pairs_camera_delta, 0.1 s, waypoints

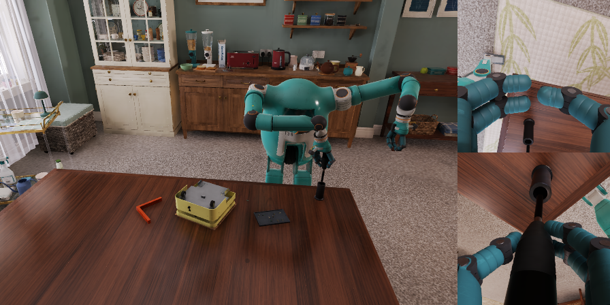R 469 57 1471, 29 80 52, -59 -28 76, 22, tips 0 -20 145, 12 19 147, -12 20 146. L 801 -16 1462, -1 89 46, 8 46 -89, 5, tips 0 12 129, 12 -11 131, -12 -10 130. Base. Camera 922, 1 -89 -46

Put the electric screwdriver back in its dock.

R: position x=+0 y=+3 z=+1 rotation rx=+0.0 ry=+0.2 rz=-0.3 grip=-14 thumb thumb_x=+0 thumb_y=+28 thumb_z=-14 index index_x=+0 index_y=-22 index_z=-8 middle middle_x=+0 middle_y=-29 middle_z=-14 | L: position x=-1 y=+1 z=+0 grip=+1 thumb thumb_x=+0 thumb_y=+0 thumb_z=+0 index index_x=+0 index_y=+0 index_z=+0 middle middle_x=+0 middle_y=+0 middle_z=+0 | base forward=+0 left=+0 turn_left=+0.0
